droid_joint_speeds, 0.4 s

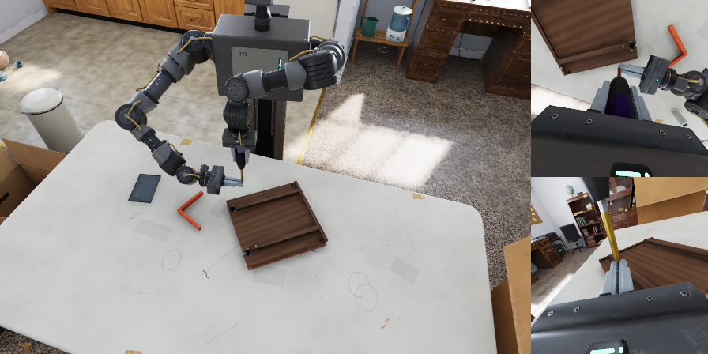R joints 57 40 -100 96 5 32 -126, 470 -35 126, 0 100 -7, 100 0 0, 2. L joints 115 -4 -106 94 -70 24 9, 472 -26 269, 0 0 -100, 0 -100 0, 33. Torso joints 733. Base. Camera 1305 149 1166, -64 -7 -76, -11 99 1

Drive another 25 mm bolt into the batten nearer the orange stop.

[0.00, 0.00, 0.00, 0.01, 0.00, -0.01, 0.02, 0.96, -0.01, 0.00, -0.01, 0.00, 0.00, -0.01, 0.00, 1.00, 0.000, 0.000, 0.000, 0.000]
